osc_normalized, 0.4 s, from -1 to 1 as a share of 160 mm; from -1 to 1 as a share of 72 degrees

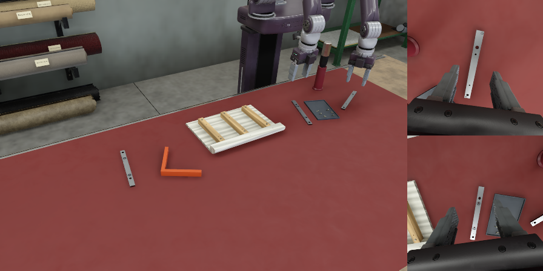R 422 -254 902, -14 1 -99, 2 100 0, 62. L 499 18 849, 0 0 -100, 89 45 0, 55. Base. Camera 1394 -1252 1543, -71 40 -58, 49 87 1

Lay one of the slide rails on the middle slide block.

[0.000, 0.000, 0.000, 0.000, 0.000, 0.000, -0.32, -0.049, 0.073, -0.318, 0.002, 0.005, 0.000, 0.04, 0.000, 0.000, 0.000]
